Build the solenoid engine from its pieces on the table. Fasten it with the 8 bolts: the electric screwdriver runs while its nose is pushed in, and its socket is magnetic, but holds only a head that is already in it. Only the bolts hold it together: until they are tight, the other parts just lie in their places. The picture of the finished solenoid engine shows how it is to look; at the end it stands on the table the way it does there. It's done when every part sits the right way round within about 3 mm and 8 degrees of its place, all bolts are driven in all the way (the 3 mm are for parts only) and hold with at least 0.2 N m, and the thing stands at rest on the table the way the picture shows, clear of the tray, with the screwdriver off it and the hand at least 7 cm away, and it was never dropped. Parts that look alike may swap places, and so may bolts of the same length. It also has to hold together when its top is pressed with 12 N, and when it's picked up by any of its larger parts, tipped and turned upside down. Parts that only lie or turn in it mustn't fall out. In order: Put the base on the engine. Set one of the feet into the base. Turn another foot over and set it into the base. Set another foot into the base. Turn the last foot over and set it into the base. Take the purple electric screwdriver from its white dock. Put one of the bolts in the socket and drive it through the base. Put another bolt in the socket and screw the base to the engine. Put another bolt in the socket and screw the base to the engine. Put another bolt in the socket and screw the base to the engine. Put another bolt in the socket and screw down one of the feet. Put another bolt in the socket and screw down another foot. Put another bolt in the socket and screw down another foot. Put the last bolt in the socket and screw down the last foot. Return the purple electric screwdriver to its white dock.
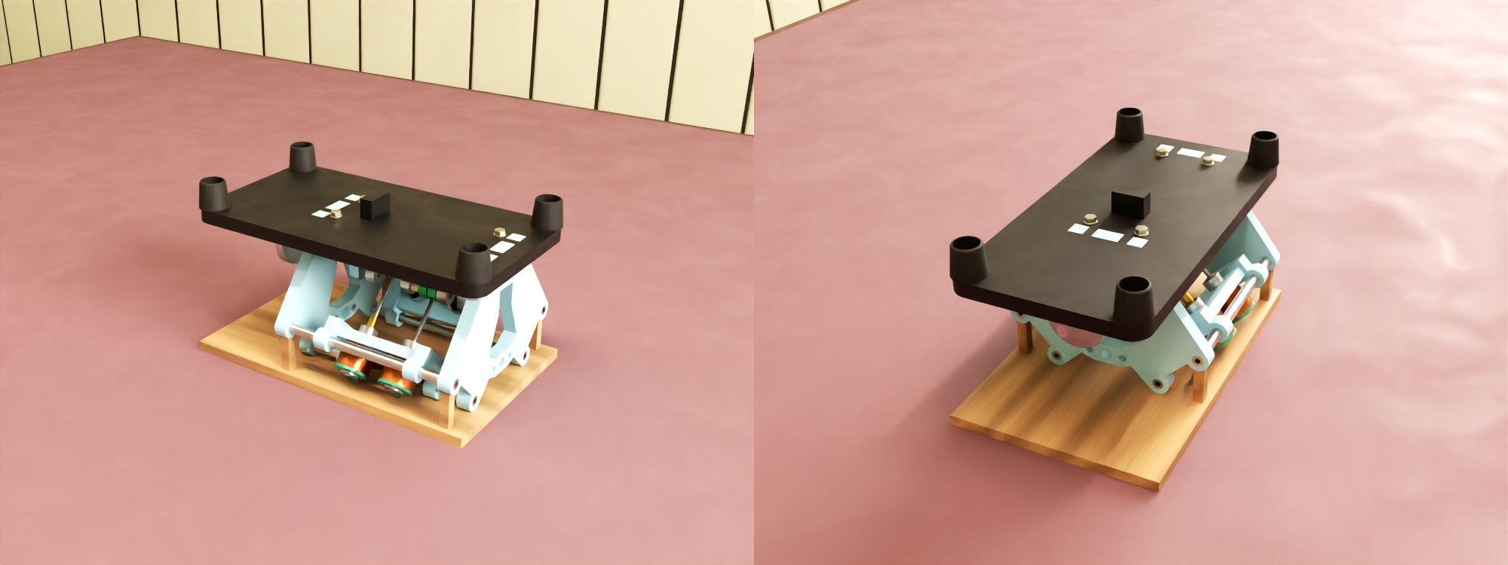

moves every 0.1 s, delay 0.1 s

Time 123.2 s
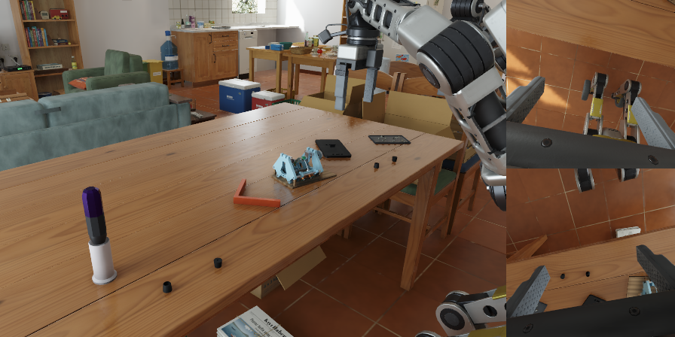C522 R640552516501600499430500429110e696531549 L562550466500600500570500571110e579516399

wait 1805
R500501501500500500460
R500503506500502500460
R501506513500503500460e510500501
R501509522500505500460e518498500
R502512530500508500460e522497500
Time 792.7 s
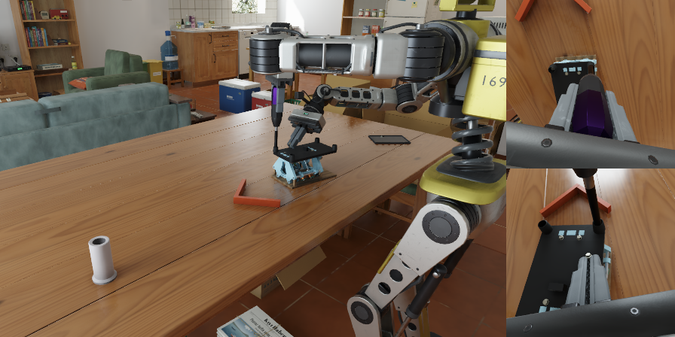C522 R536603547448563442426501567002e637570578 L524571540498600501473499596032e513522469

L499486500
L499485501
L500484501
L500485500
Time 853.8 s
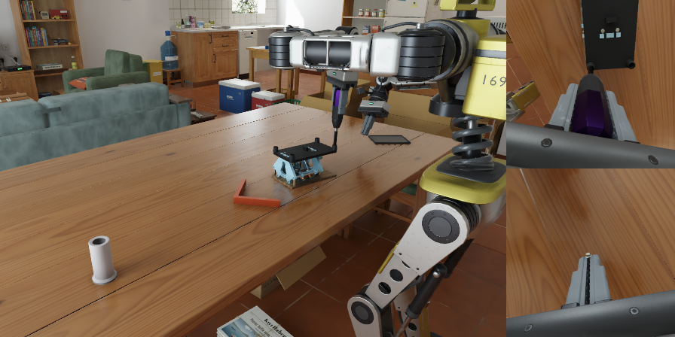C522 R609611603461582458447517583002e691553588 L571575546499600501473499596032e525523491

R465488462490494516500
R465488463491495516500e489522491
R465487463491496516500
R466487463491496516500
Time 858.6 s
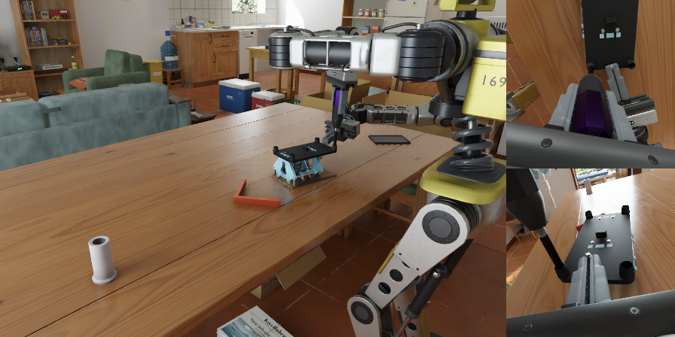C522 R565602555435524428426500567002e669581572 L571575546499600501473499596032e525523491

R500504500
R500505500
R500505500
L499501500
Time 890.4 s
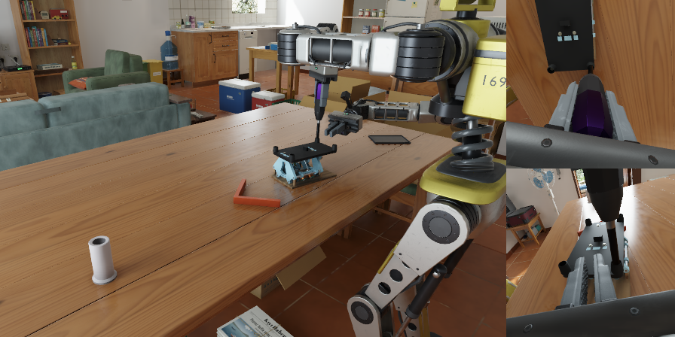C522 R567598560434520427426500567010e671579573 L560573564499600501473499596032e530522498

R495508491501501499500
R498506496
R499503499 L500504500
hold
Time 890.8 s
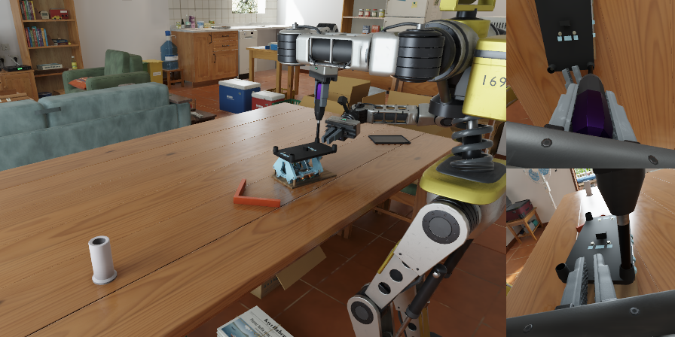C522 R565601555434523428426500568010e669580572 L560573564499600501473499596032e530522498

L500505500
hold
hold
hold
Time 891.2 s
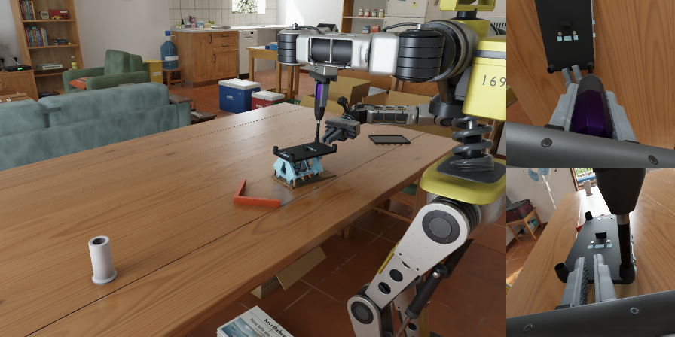C522 R565601555434523428426500568010e669581572 L560573564499600501473499596032e530522498

hold
hold
hold
hold
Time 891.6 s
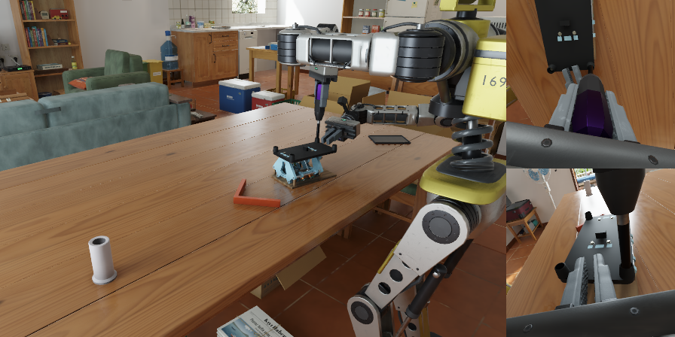C522 R565601555434523428426500568010e669581572 L560574564499600501473499596032e530522498

L499504500
hold
L500505500
hold
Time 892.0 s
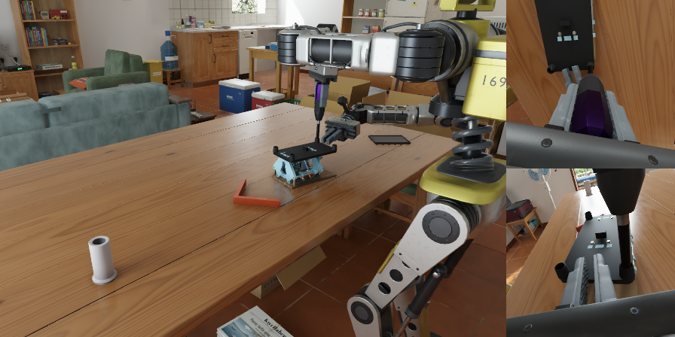C522 R565601555434523428426500568010e669581572 L560574564499600501473499596032e530522498

L500504500
hold
L500504500
hold
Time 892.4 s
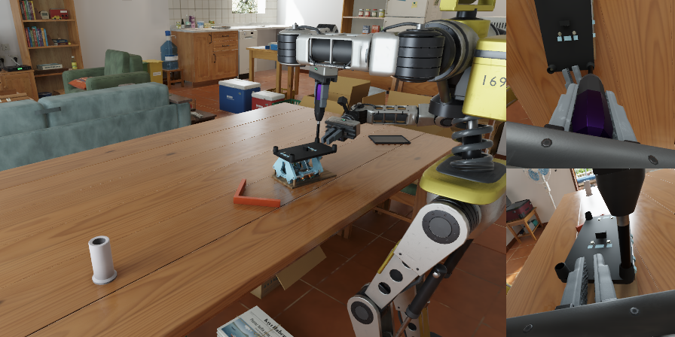C522 R565601555434523428426500568010e669581572 L560574564499600501473499596032e530522498

hold
hold
L500504500
hold
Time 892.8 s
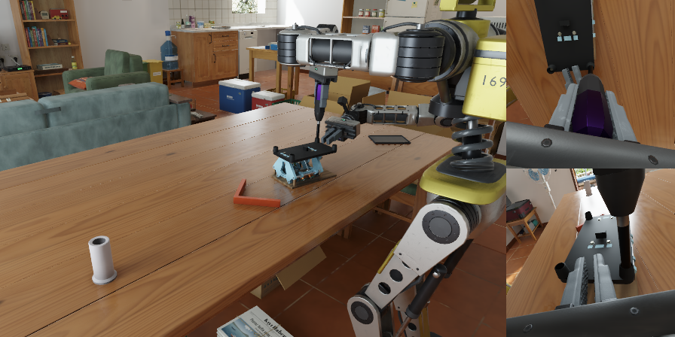C522 R565601555434523428426500568010e669581572 L560574564499600501473499596032e530522498

hold
L500504500
hold
hold
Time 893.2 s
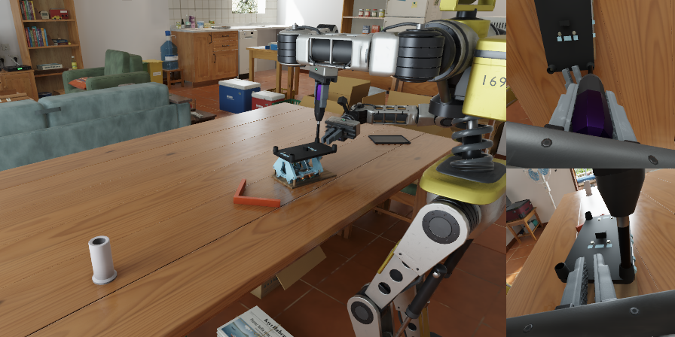C522 R565601555434523428426500568010e669581572 L560574564499600501473499596032e530522498

L500504500
hold
hold
L500504500
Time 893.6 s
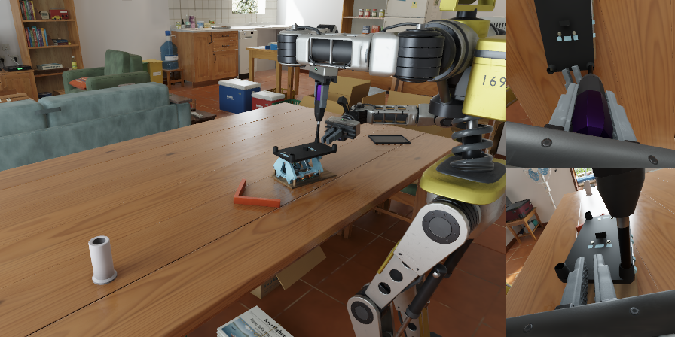C522 R565601555434523428426500568010e669581572 L560574564499600501473499596032e530522498

hold
L500504500
hold
L500504500
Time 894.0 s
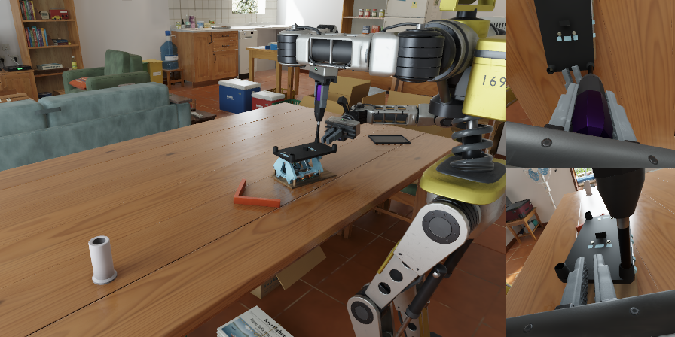C522 R565601555434523428426500568010e669581572 L560574564499600501473499596032e530522498

hold
L500504500
hold
L500504500
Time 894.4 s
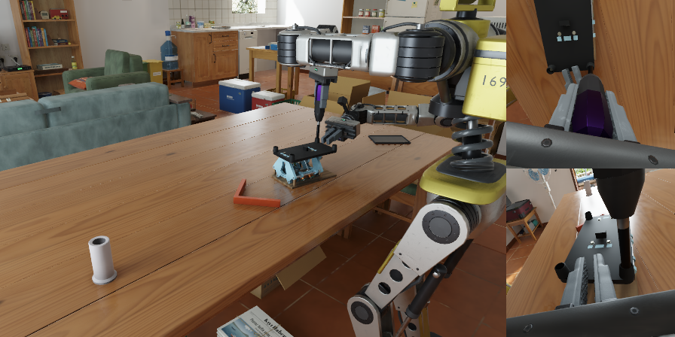C522 R565601555434523428426500568010e669581572 L560574564499600501473499596032e530522498

hold
hold
hold
hold
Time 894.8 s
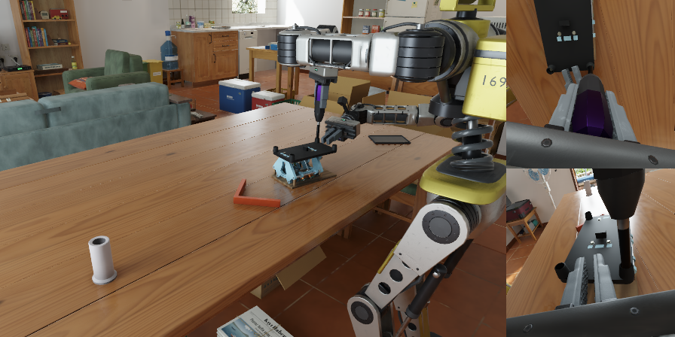C522 R565601555434523428426500568010e669581572 L560574564499600501472499596032e530522498

hold
hold
hold
hold
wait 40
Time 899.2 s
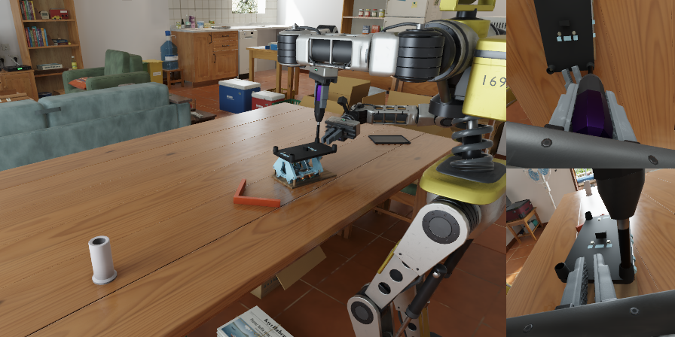C522 R565601555434523428426500568010e669581572 L560574564499600501473499596032e530522498

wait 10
R500501500
R500502500
R500503500
R500505500
R500506500 L500503500
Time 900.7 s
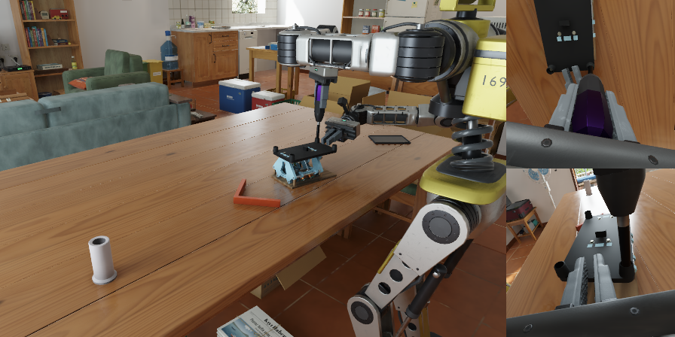C522 R565602555434523428426500568010e669581572 L560574564499600501473499596032e530522498

R499504500 L500502500
R500503500 L500500500
R500504501501500499500 L500498500
L500495500
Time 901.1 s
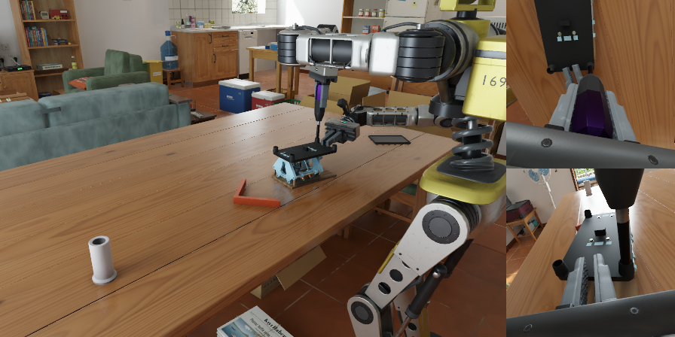C522 R565603555434522428426500568010e669581571 L560574564498600501473499596032e530522498

L500491500
L500487500
L500486499
L498487498
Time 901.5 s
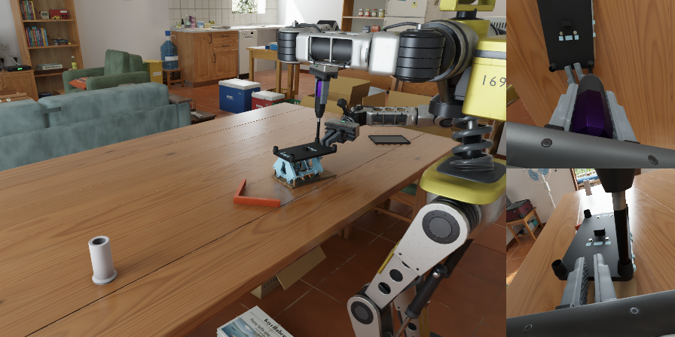C522 R564603555434522428426500568010e669581571 L560570563499600501473499596032e530521498

L494488493
R501503500 L489489486
R501501500 L481492477
R502498501 L474495470
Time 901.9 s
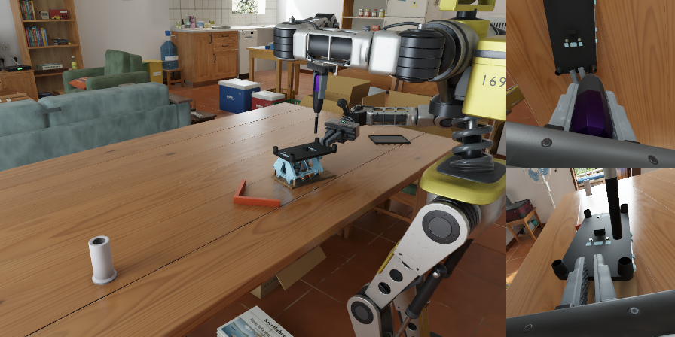C522 R564603555434523428426500568010e669581571 L557566559499600501473499596032e527518495

R506493506 L470497464
R510488513 L468498461
R512485520502500498500 L467499460
R509483527504500496520 L467499460
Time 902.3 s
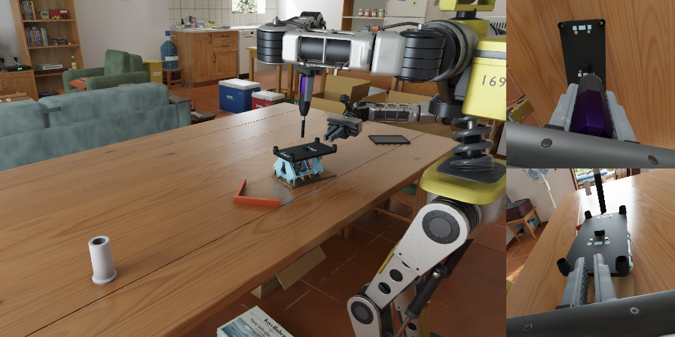C522 R568600559434524428426501568010e671579573 L543565543498600501473498596032e517518479

R503481532507500493500 L468499460
R497480533510500491500 L468499461e490498454
R493478533513499489500e483476524 L468498461
R491478533514499487500 L468498461
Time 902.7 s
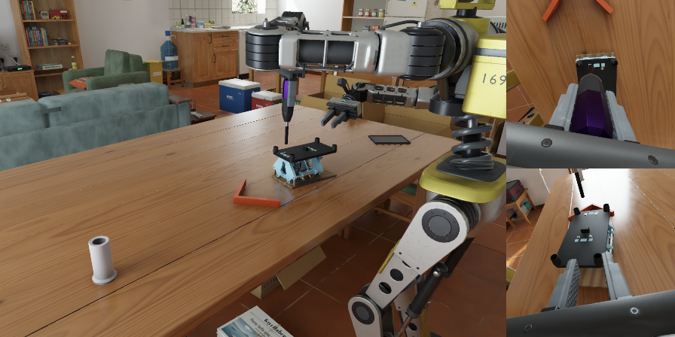C522 R568591573438540432426500568030e671571582 L529564526498600501473499596032e511519459

R493479532514500487500 L471498464
R496479530514501487500 L476497471e501497467
R501482526514500487500e484474516 L484499479
R504483524515500487500 L490500488e502498487
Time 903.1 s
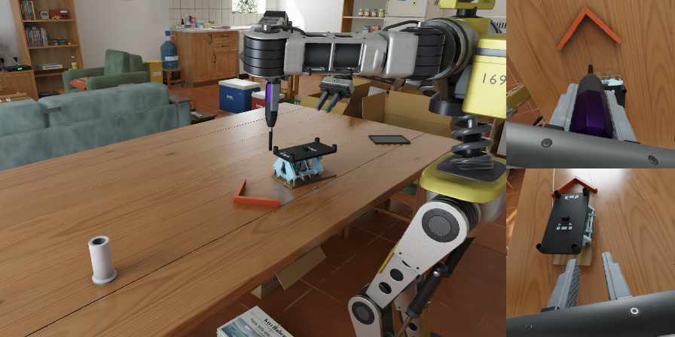C522 R566581586449565443426501568030e662559591 L517564511498600501473499596032e511519441

R509486521514500487500e490479512 L496500495
R514485518514500488500 L499498499e500497498
R519489513514500487500e499485509
R522487511515500488500 Le500496500
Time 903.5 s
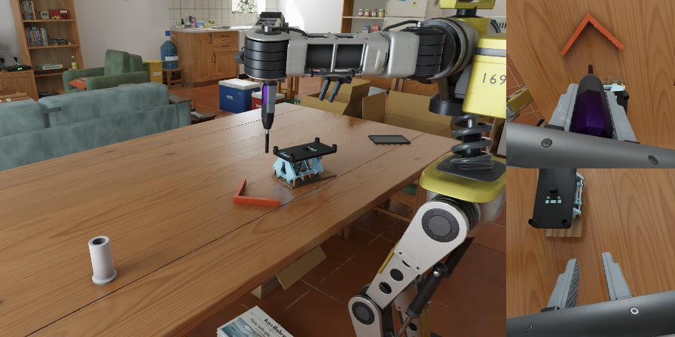C522 R570575595463584459426501568030e658549596 L515564509498600501473499596032e511520438

R528492507514500487500e506487506
R531490505514500487500
R534494502514500486500
R534492500514499487500e514483505
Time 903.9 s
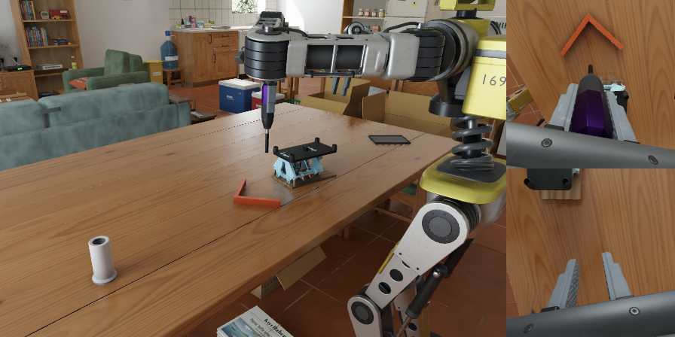C522 R583571597481596479427500568030e661543599 L515564509498600500473499596032e511520438

R534494498512499489500e517478505 Le500496499
R530495498510500490500e516478504
R522497499507500493500
R514499499504500495500e507490501
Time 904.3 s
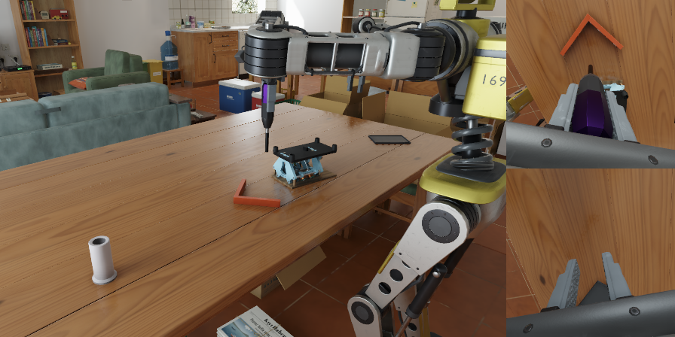C522 R596569597497600497426500568030e667534601 L515564509498600501473499596032e511519438

hold
hold
R500500500
hold
hold
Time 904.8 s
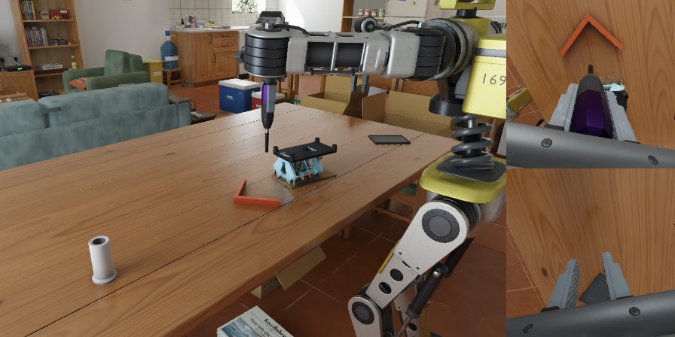C522 R599569597500600499427501568030e669531601 L515564509498600500473499596032e511519438

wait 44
B498500498
R504500501 L501499503500501500500 B491500490
R511500502500502500500 L503499509500502500500 B479500477
R519499504500505501500 L508498516500504500500 B466501463
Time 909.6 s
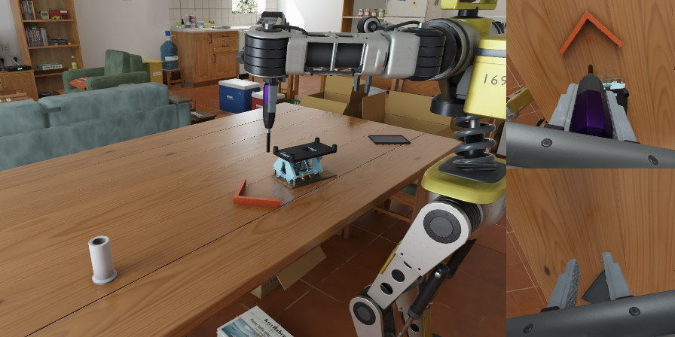C522 R604569596501600499428501570030e672531600 L517565511499600500475499597032e512519439

R524499504501505501500 L511497521500505501500 B455502452
R524499503501505500500 L510498521500505501500 B447503443
R521499502500505500500 L509498518501505500500 B441503436
R518500501500504500500 L509498513501504500500 B437504432
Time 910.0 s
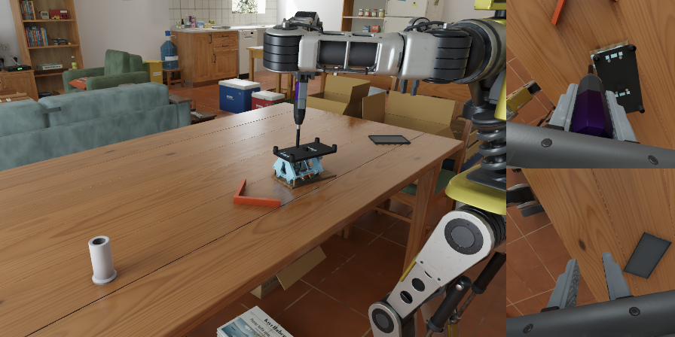C522 R645569584500600499446501584030e709530577 L542564521498600500498500600032e520519451

R513500499500503500500 L508498509501503500500 B436504431
R506499498 L504499504 B439504433
R499499500 L499500500500500500500 B443504437
R494500501500498500500 L495500497500499500500 B450503445
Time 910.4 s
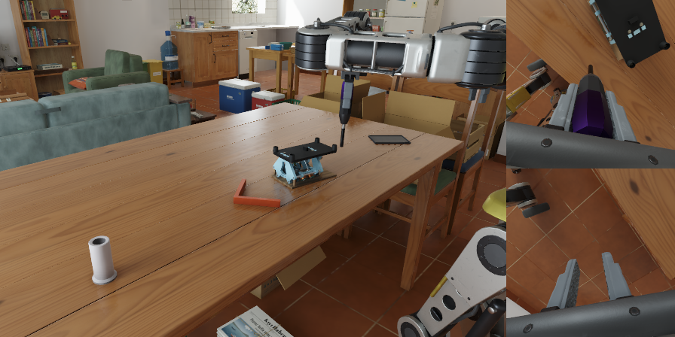C522 R689568557499600499468500595030e751529535 L574564521499600502522499598032e537519459

R489500502500497500500 L491499493500498500500 B459502454
R483501504500497499500 L487499490500496500500 B470501466
R479501507499496499500 L484500487499495500500 B481501479
R476501507499495500500 L482500485500495499500
